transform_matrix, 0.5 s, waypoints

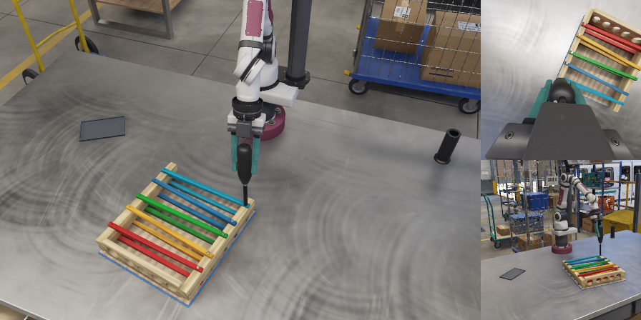R 377 94 969, 29 5 -95, 16 -99 -1, 36. Camera 1027 354 1741, -63 -26 -73, -36 93 -2
matrix: 0.942 0.158 0.295 0.377 0.148 -0.987 0.054 0.094 0.299 -0.007 -0.954 0.969; gripper: 0.036

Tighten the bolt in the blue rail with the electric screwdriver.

matrix: 0.944 0.155 0.291 0.377 0.146 -0.988 0.053 0.094 0.295 -0.008 -0.955 0.965; gripper: 0.000
